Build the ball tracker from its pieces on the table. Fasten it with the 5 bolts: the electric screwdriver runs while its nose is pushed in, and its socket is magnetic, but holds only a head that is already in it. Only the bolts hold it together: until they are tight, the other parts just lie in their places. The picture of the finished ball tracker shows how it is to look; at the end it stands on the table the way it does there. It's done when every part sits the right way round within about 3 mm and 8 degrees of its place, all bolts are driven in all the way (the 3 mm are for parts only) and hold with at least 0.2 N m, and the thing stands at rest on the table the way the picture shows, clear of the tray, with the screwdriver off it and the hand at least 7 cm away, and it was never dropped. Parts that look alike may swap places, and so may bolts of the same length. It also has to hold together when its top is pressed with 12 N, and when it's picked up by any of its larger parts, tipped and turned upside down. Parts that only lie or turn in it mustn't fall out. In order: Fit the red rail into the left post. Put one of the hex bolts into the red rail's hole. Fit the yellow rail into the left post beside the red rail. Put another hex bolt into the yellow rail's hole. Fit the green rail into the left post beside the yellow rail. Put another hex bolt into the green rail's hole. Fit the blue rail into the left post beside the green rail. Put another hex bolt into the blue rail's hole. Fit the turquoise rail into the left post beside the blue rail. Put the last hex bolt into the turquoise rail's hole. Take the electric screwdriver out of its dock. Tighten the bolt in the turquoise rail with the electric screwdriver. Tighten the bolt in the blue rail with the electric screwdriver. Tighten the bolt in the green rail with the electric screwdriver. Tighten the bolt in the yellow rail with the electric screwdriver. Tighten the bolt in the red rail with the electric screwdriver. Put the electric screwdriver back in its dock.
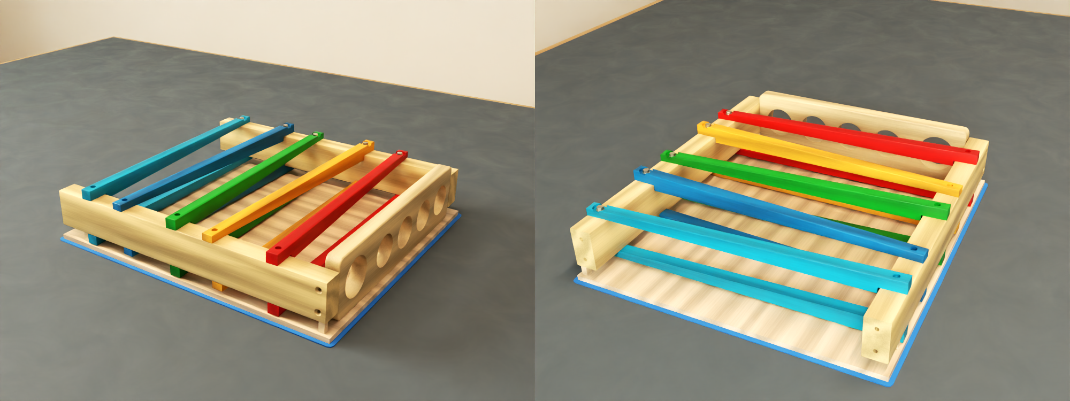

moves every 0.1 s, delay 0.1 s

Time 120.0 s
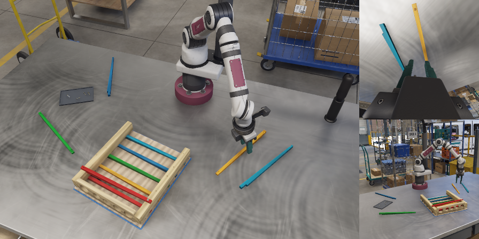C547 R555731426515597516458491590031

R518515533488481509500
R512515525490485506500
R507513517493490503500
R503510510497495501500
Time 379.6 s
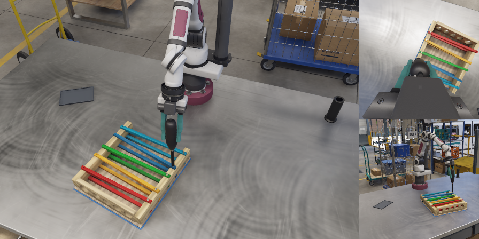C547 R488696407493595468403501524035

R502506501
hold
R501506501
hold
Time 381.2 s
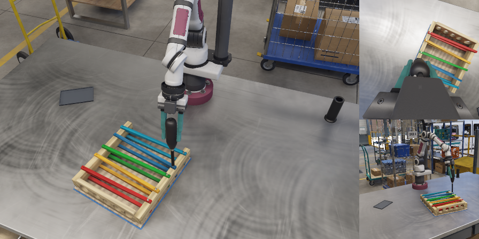C547 R488695407493595468403501524035

R500502501
hold
hold
hold
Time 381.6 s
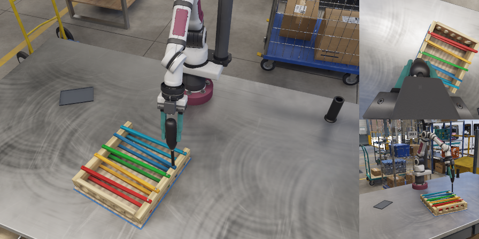C547 R488695407494595468403502524035

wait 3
R501501501
R501500500
R501498500
R501497501
R500496500
R500497500
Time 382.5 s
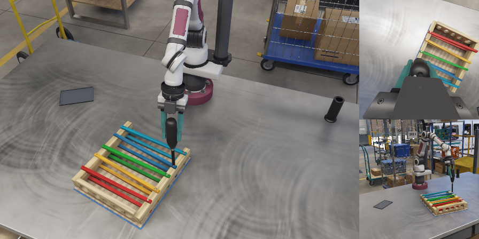C547 R488694407494595469403502524035

hold
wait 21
R500500500
R500501500
R500502500
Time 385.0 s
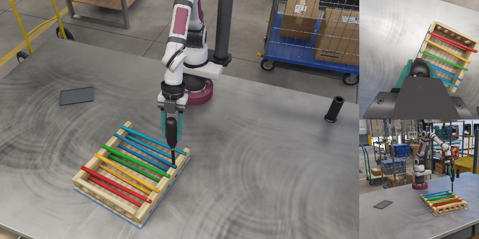C547 R488694407494595469403502524035

hold
R500500500
R500501500
R500501500
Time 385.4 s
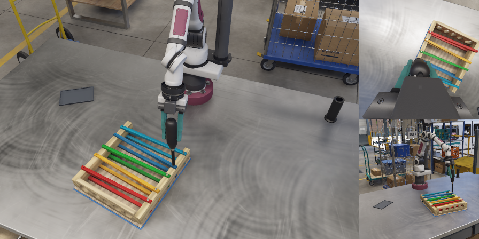C547 R488695407494595469403502524035

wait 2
R500502500
hold
R500502500
hold
R500502500
R499503500
hold
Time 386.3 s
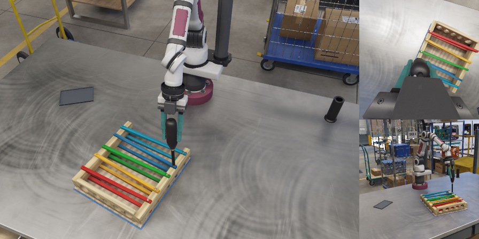C547 R488695407494595469403502524035

hold
hold
hold
R500503500
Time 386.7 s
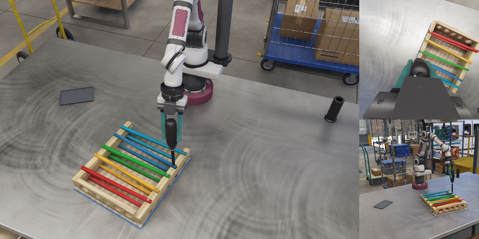C547 R488695407494595469403502524035

hold
hold
hold
hold
